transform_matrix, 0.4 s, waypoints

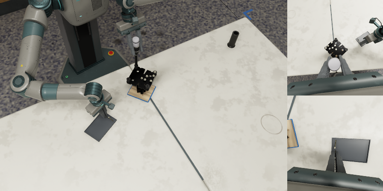R 630 -251 777, -3 11 -99, 23 -97 -12, 4. L 552 13 1028, 34 -3 -94, -9 -100 0, 33. Base. Camera 1322 -527 2128, -42 32 -85, 59 81 1
right matrix: 0.972 0.231 -0.029 0.630 0.233 -0.966 0.114 -0.251 -0.001 -0.118 -0.993 0.777; gripper: 0.004
left matrix: 0.936 -0.089 0.340 0.552 -0.084 -0.996 -0.028 0.013 0.342 -0.002 -0.940 1.028; gripper: 0.033
base: 0.000 0.000 0.000

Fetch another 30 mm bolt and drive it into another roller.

right matrix: 0.972 0.232 -0.029 0.630 0.233 -0.966 0.113 -0.251 -0.001 -0.117 -0.993 0.777; gripper: 0.000
left matrix: 0.937 -0.090 0.338 0.551 -0.085 -0.996 -0.030 0.013 0.339 -0.001 -0.941 1.024; gripper: 0.018
